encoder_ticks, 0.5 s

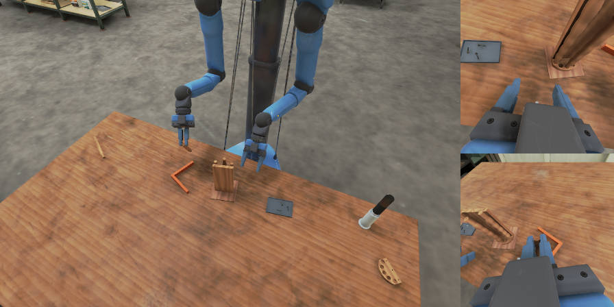R joints 1 -11 120 24 -62 -29, 516 -140 958, 72 36 -60, 45 -89 0, 14. L joints -19 -22 113 -17 -53 26, 427 150 839, 68 3 -74, 2 -100 -2, 68. Torso joints 720. Base. Camera 1077 361 1724, -59 -28 -76, -43 90 -1
2054,1920,3418,2322,1344,1713,14,1831,1794,3338,1860,1443,2342,68,720,0,0,2048

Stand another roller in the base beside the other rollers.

2032,1835,3299,2920,1606,1145,0,1831,1795,3338,1860,1442,2341,68,720,0,0,2048
